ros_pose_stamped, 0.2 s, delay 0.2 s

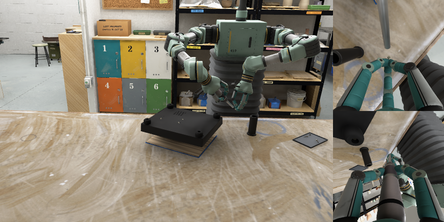R 498 -156 201, -48 60 -64, -76 8 65, 22, tips 0 -17 145, 22 11 147, -14 7 145. L 402 -47 98, 18 -23 -96, -43 -89 13, 0, tips 0 3 145, 4 -2 145, -5 -5 147. Base. Camera 1805 -383 641, -93 -3 -38, -4 100 1
right_pose: {position: {x: 0.4983, y: -0.1556, z: 0.2011}, orientation: {x: 0.529, y: -0.734, z: -0.426, w: 0.022}}
right_gripper: {position: 0.0224}
right_thumb: {thumb_x: 0.0000, thumb_y: -0.0174, thumb_z: 0.1445}
right_index: {index_x: 0.0224, index_y: 0.0110, index_z: 0.1468}
right_middle: {middle_x: -0.0138, middle_y: 0.0065, middle_z: 0.1449}
left_pose: {position: {x: 0.4025, y: -0.0469, z: 0.0982}, orientation: {x: 0.966, y: -0.213, z: 0.113, w: 0.092}}
left_gripper: {position: 0.0000}
left_thumb: {thumb_x: 0.0000, thumb_y: 0.0034, thumb_z: 0.1449}
left_index: {index_x: 0.0044, index_y: -0.0017, index_z: 0.1451}
left_middle: {middle_x: -0.0050, middle_y: -0.0046, middle_z: 0.1468}
base: {forward: 0.0000, left: 0.0000, turn_left: 0.000}

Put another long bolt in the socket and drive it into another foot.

right_pose: {position: {x: 0.4893, y: -0.1444, z: 0.1842}, orientation: {x: 0.526, y: -0.727, z: -0.439, w: 0.029}}
right_gripper: {position: 0.0222}
right_thumb: {thumb_x: 0.0000, thumb_y: 0.0108, thumb_z: 0.1264}
right_index: {index_x: -0.0191, index_y: -0.0135, index_z: 0.1128}
right_middle: {middle_x: 0.0218, middle_y: -0.0088, middle_z: 0.1168}
left_pose: {position: {x: 0.4024, y: -0.0468, z: 0.0982}, orientation: {x: 0.966, y: -0.213, z: 0.113, w: 0.092}}
left_gripper: {position: 0.0488}
left_thumb: {thumb_x: 0.0000, thumb_y: -0.0247, thumb_z: 0.1229}
left_index: {index_x: -0.0305, index_y: 0.0170, index_z: 0.1093}
left_middle: {middle_x: 0.0331, middle_y: 0.0191, middle_z: 0.1060}
